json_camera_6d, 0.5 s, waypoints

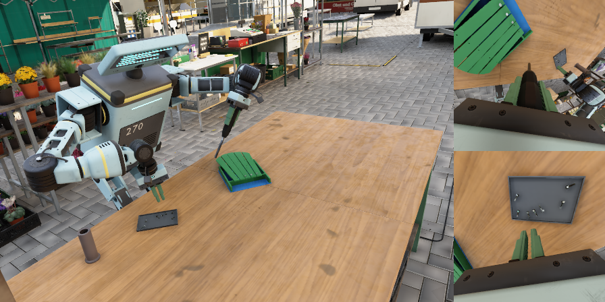R -254 177 1261, 23 86 46, -89 38 -26, 8. L 13 -118 1374, -38 91 14, -51 -7 -86, 33. Base. Camera 1484, -9 -91 -41
{"right": {"position": [-0.254, 0.177, 1.261], "rotation": [0.402, 0.349, -0.846, -0.887, 0.380, -0.264], "gripper": 0.008}, "left": {"position": [0.013, -0.118, 1.374], "rotation": [0.775, 0.397, -0.492, -0.507, -0.075, -0.859], "gripper": 0.033}, "base": [0.000, 0.000, 0.000]}

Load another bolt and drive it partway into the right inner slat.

{"right": {"position": [-0.306, 0.216, 1.233], "rotation": [0.099, 0.407, -0.908, -0.991, 0.125, -0.053], "gripper": 0.009}, "left": {"position": [0.012, -0.119, 1.374], "rotation": [0.774, 0.397, -0.492, -0.507, -0.076, -0.859], "gripper": 0.000}, "base": [0.000, 0.000, 0.000]}
